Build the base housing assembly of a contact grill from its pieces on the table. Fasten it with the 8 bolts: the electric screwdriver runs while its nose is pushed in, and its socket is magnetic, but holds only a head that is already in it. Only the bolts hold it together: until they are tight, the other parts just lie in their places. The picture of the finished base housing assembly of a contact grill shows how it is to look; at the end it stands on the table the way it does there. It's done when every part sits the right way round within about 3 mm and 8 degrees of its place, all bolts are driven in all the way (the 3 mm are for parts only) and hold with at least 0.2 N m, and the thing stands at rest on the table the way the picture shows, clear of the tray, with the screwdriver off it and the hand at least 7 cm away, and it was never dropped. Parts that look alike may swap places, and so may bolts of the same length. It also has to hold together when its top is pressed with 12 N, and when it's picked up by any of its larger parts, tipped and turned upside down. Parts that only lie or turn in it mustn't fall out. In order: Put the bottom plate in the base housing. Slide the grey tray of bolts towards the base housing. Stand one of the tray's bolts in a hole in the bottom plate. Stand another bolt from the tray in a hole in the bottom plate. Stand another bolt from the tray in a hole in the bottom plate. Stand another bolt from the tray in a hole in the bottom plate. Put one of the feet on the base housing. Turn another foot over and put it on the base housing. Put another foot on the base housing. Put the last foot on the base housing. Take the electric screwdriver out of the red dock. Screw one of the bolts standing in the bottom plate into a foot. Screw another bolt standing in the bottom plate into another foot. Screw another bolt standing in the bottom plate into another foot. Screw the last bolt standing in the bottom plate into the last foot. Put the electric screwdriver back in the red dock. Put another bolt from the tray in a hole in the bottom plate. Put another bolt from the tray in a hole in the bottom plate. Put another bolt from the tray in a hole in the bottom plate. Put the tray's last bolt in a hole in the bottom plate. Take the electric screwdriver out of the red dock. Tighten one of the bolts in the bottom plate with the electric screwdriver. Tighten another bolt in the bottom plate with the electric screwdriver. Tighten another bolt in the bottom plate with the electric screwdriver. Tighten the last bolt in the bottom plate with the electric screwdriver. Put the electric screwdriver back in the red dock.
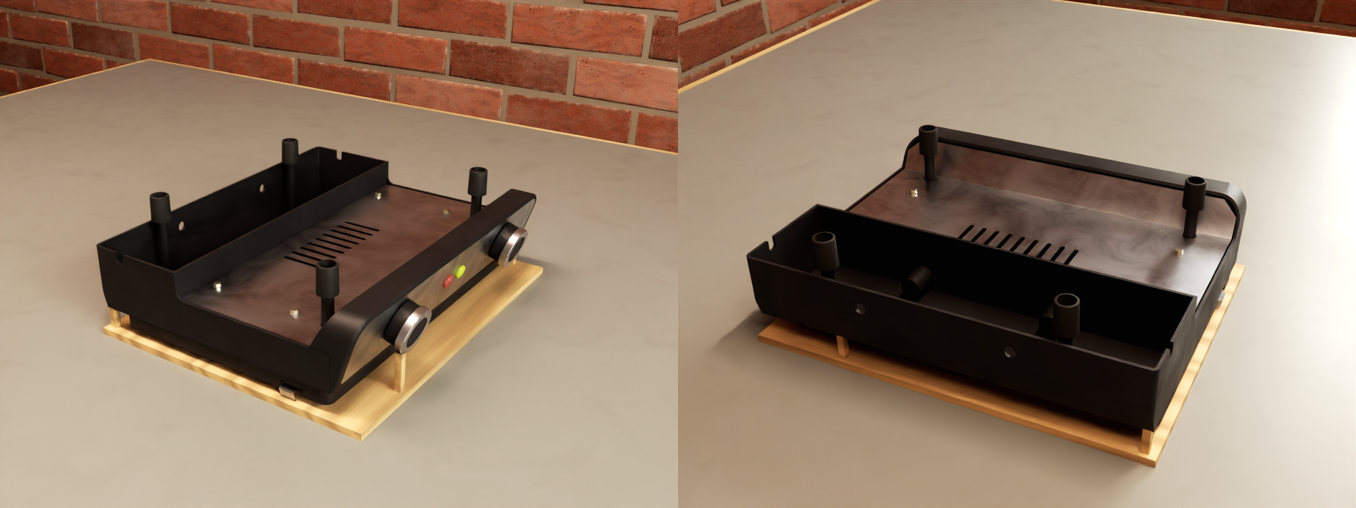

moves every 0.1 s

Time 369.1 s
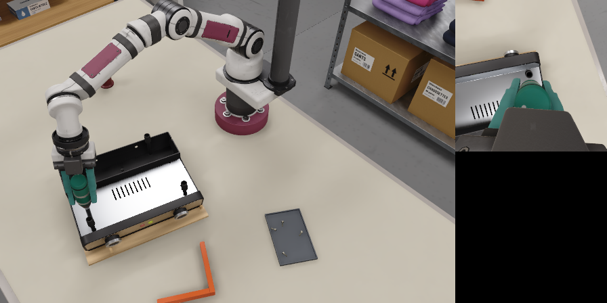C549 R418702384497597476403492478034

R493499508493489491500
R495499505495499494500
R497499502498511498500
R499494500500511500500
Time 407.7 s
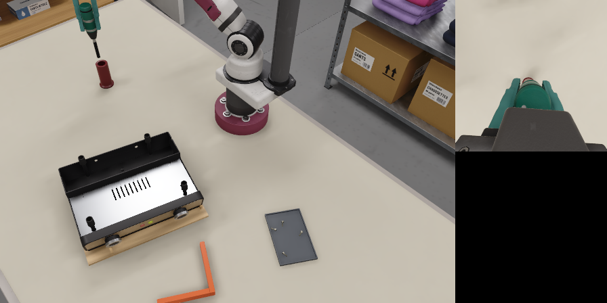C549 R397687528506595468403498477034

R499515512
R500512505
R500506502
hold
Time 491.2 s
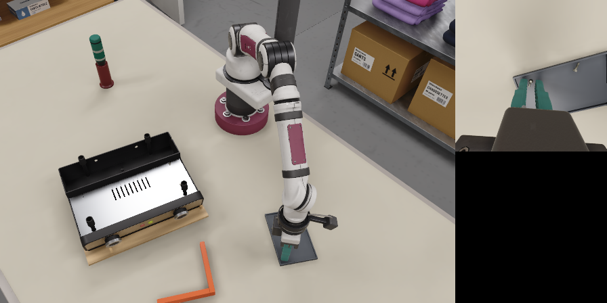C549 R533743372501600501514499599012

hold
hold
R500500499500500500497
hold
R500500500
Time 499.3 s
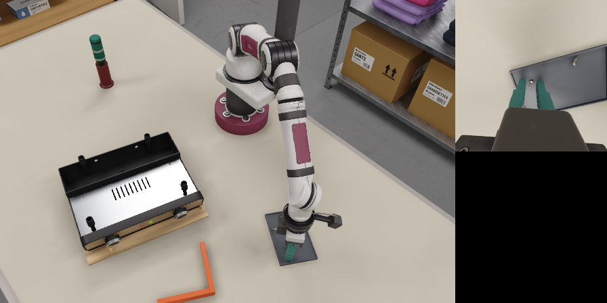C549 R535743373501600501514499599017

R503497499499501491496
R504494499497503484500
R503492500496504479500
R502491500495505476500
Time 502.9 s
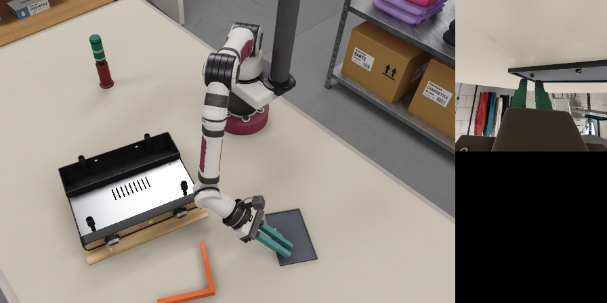C549 R534741373580554473531501595012

R500507500
R500506500
hold
hold
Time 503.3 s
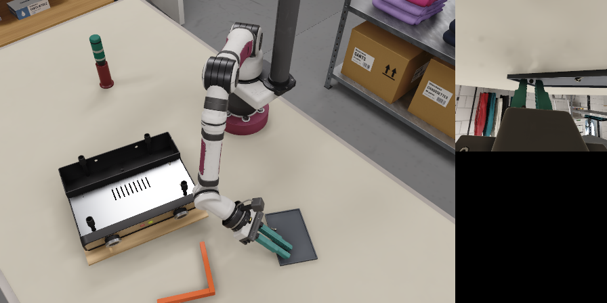C549 R534743373580554473531502595012

hold
R500500500500500500488
hold
hold
hold
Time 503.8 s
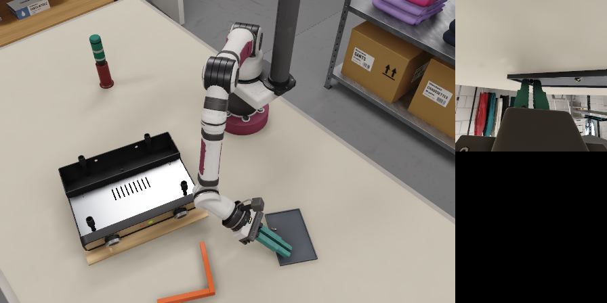C549 R534743373580554473531502595006

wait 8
R499496500500500501500
R498488500501501503500
R491480501502503505500
R480473501503505508500
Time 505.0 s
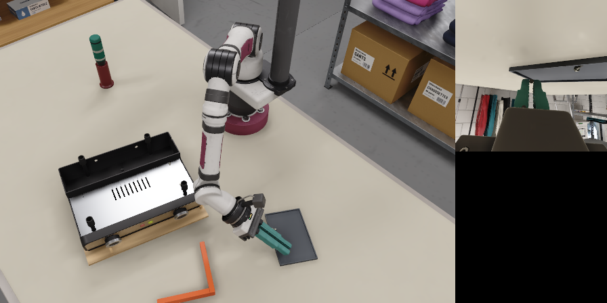C549 R532738373577557472533502594006

R468471501505506510500
R459471502506507511500
R454472503506507512500
R453473504506506512500
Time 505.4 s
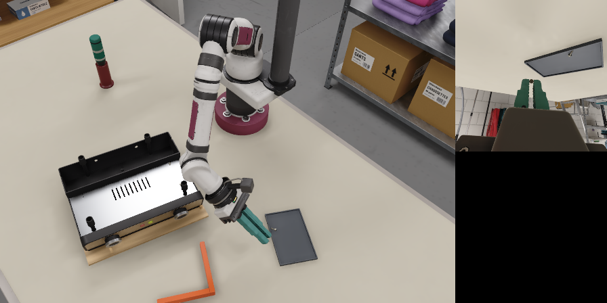C549 R517726374565570470542501591006

R451474504506506512500
R450475505506507512500
R448478507507508512500
R447482507508508512500
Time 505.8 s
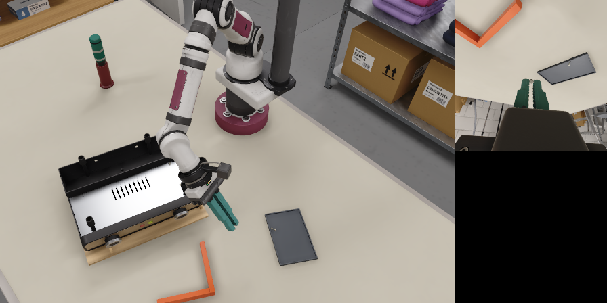C549 R497716377549582470550501587006

R446486508508507511500
R445489510508507511500
R444494513508507511500
R444498514508507511500
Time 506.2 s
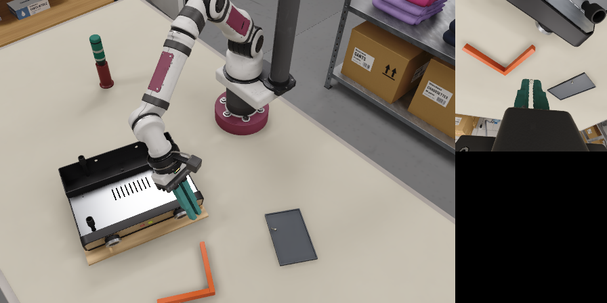C549 R475711381534591475558500581006

R443501514509507511500
R443503515509507511500
R443504517509507511500
R443505518509507510500
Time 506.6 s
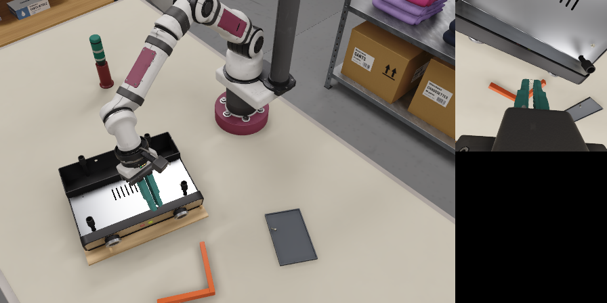C549 R452711387519597484566499575006

R444506518509507510500
R444509520509508510500
R445511522510508510500
R446511523510507510500
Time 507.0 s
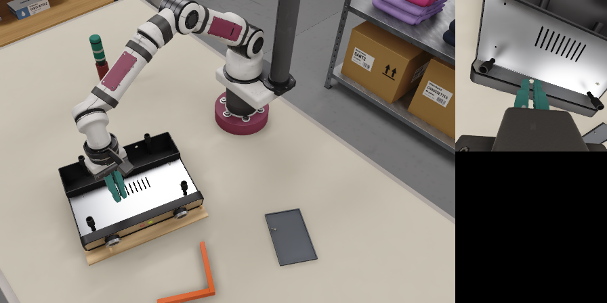C549 R430714395506600495574499568006

R447510522510507509500
R448509521510507509500
R454510518509506508500
R466513514507504506500
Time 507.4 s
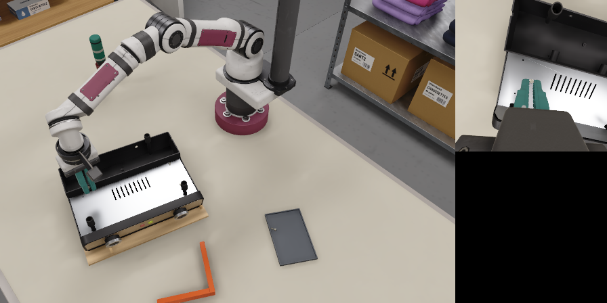C549 R412717402497600507579499561006

R479516509505503504500
R489517505
R495513502
R498507501500500501500
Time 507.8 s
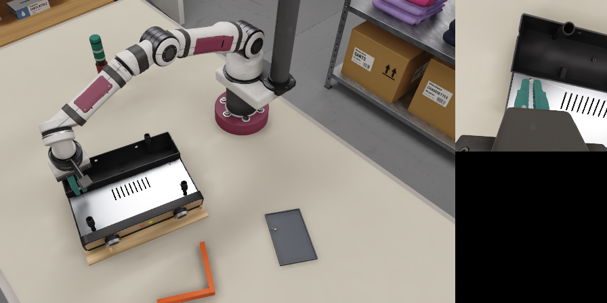C549 R404724405493599512581499558006

R500502500
hold
hold
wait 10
R500501500
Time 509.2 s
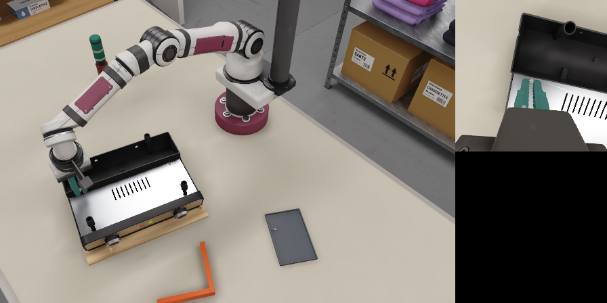C549 R404724405492599513581499558006

R500503499
R501506498500500499500
R502507497
R501507497499500499500
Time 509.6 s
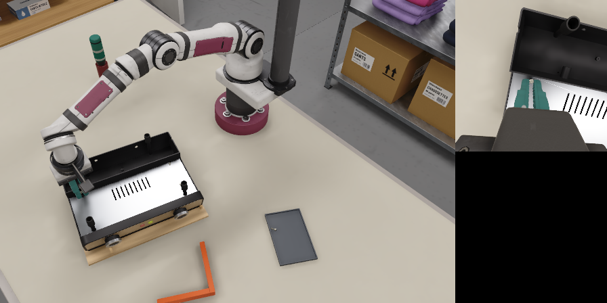C549 R405726405493599513581498558006

R500506498
R500504500
R501502501
hold
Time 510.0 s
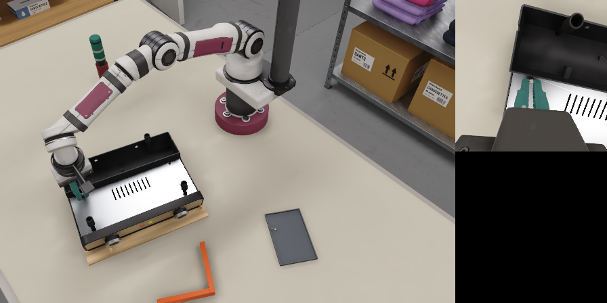C549 R405728405493599512581499558006

R500501501
R499501500
R500502501
hold
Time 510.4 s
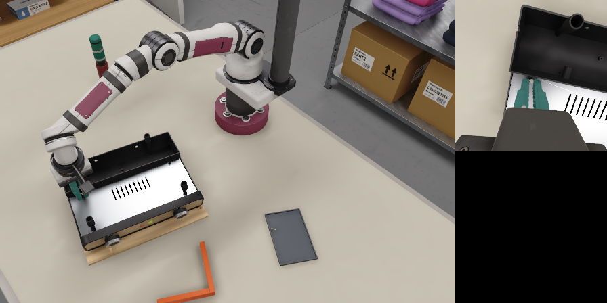C549 R405728405493599512581499558006

R500502501
R499502500501500500500
R500503501502500501500
R500503502504500503500
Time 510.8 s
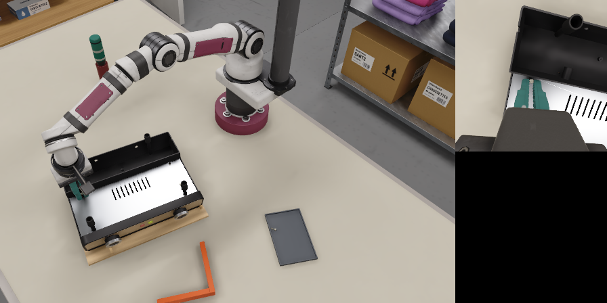C549 R405728405492599513581499558006

R501503501507500505500
R501503499510500506500
R501502498511500507500
R501502498510500507500
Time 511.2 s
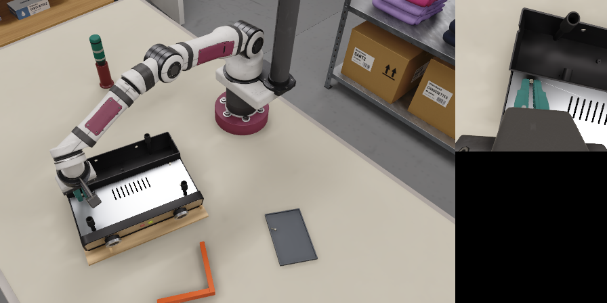C549 R405729404483595527581498558006

R501501499506500504500
hold
hold
hold
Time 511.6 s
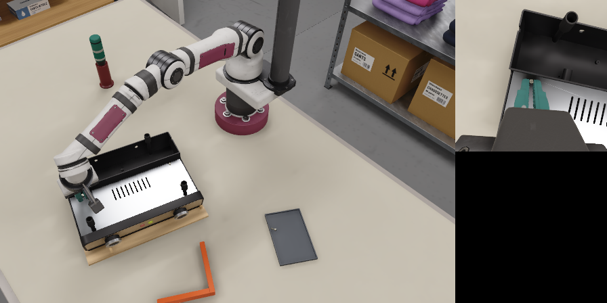C549 R405729404481593530581498558006

hold
hold
hold
hold
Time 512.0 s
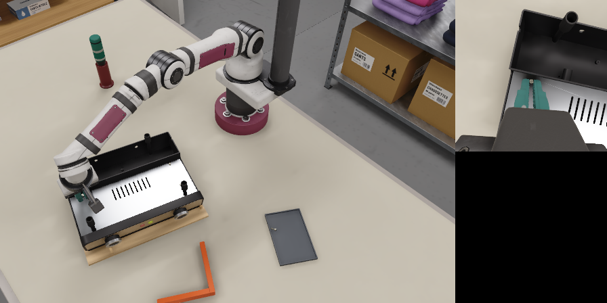C549 R405729404481593530581498558006

hold
hold
hold
hold
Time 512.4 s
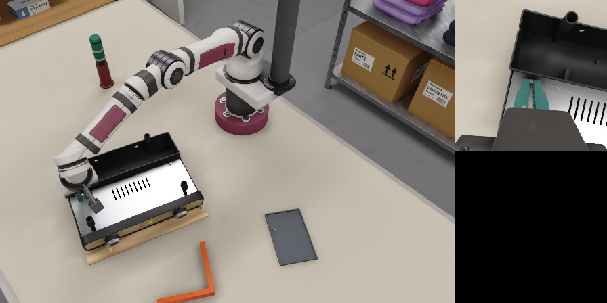C549 R405729404481593530581498558006

hold
hold
hold
hold
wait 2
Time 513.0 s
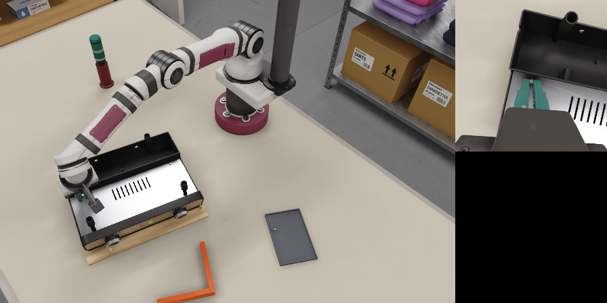C549 R405729404481593530581498558006

hold
hold
hold
hold
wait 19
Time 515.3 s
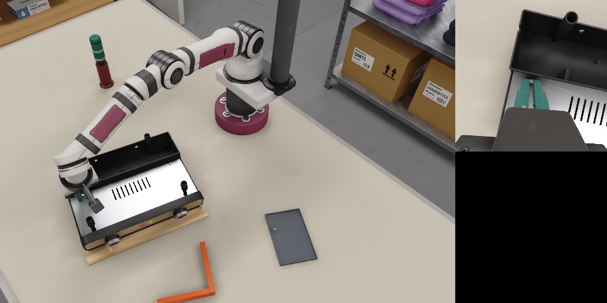C549 R405729404481593530581498558006

hold
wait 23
R500500500500500500514
R500500500500500500506
hold
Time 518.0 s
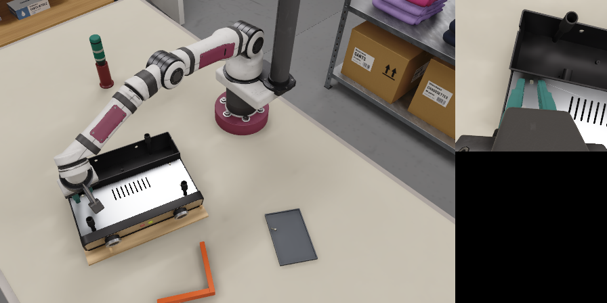C549 R405729404481593530581498558019

hold
hold
hold
R501498499500498500500
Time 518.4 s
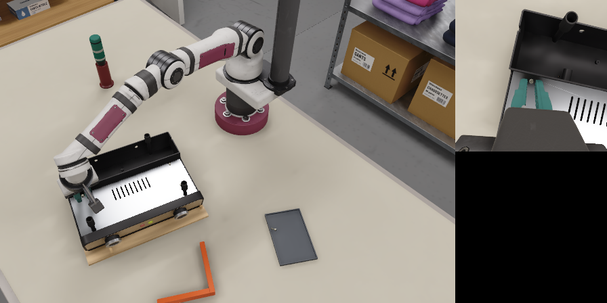C549 R405729404481593530581498558012

R502492497499493499500
R505485495499486499500
R512481493499480499500
R519482492499475498500
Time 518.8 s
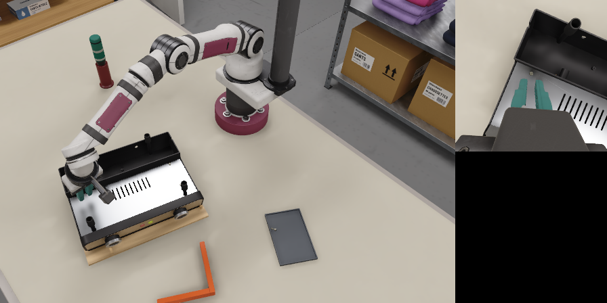C549 R409723402476594524566498575012

R524487491498472497500
R529491489498471497500
R533492489499471497500
R535492489500470497500
